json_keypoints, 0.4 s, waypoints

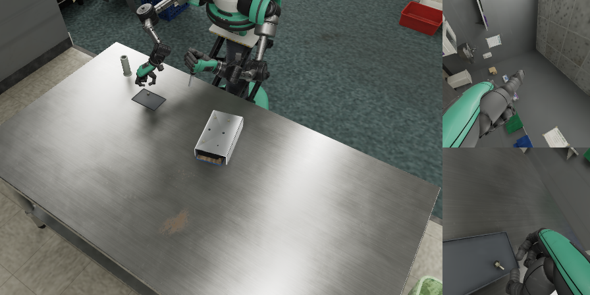R 599 -152 47, -1 2 -100, 68 -73 -2, 6, tips 17 32 106, 18 62 108, 7 44 74, -10 40 66, -21 39 60. L 622 150 420, -15 -88 45, -99 11 -11, 0, tips 67 -94 80, 21 -40 74, 5 -39 73, -11 -36 71, -27 -38 71. Base. Camera 1612 971 1349, -53 -35 -77, -55 83 -1
{"right": {"points": [599.7, -154.2, 167.4, 589.8, -142.7, 47.7, 607.2, -161.3, 47.1], "thumb": [17.4, 32.4, 106.3], "index": [17.9, 62.0, 107.9], "middle": [6.6, 43.8, 73.8], "ring": [-9.7, 40.1, 65.9], "little": [-21.0, 39.3, 59.6]}, "left": {"points": [639.6, 255.3, 366.1, 612.1, 150.7, 418.9, 631.8, 148.5, 421.2], "thumb": [67.1, -94.5, 79.8], "index": [21.5, -40.0, 73.6], "middle": [4.7, -38.7, 73.0], "ring": [-11.3, -36.0, 70.6], "little": [-27.1, -38.2, 71.0]}, "base": [0.0, 0.0, 0.000]}

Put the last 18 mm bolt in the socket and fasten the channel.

{"right": {"points": [607.2, -147.5, 117.8, 596.5, -137.2, -2.0, 614.6, -155.7, -2.4], "thumb": [17.3, 32.4, 106.3], "index": [17.7, 62.2, 107.9], "middle": [6.6, 43.9, 73.9], "ring": [-9.7, 40.1, 66.0], "little": [-20.8, 39.3, 59.3]}, "left": {"points": [639.3, 255.2, 367.1, 611.7, 150.4, 419.6, 631.4, 148.3, 421.9], "thumb": [63.5, -95.9, 79.7], "index": [21.8, -41.0, 70.5], "middle": [4.8, -40.5, 68.5], "ring": [-11.3, -37.4, 65.8], "little": [-27.4, -39.3, 68.8]}}
